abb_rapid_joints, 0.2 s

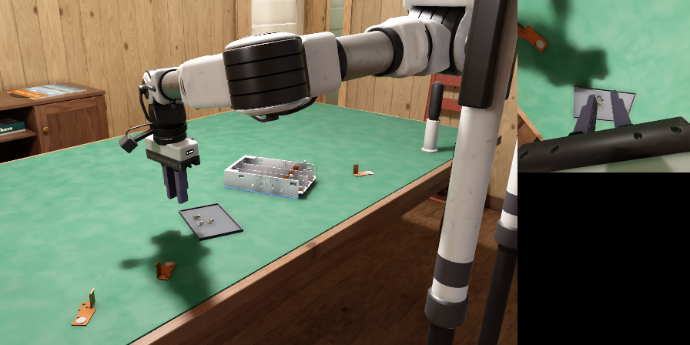R joints -86 88 102 107 92 77 -111, 646 238 843, 2 -8 -100, 100 0 2, 23. Torso joints 675. Base. Camera -82 785 1224, 63 -69 -35, -74 -68 0
MoveAbsJ [-85.7,87.8,101.7,107.1,91.8,77.0,-111.2], vmax, fine, tool0;
g_MoveTo 23.1;
Set_torso [675.4];
Set_base [0.0,0.0,0.0];

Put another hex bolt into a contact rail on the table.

MoveAbsJ [-86.3,86.4,101.4,105.8,89.7,76.2,-94.3], vmax, fine, tool0;
Set_base [0.0,-0.1,0.0];
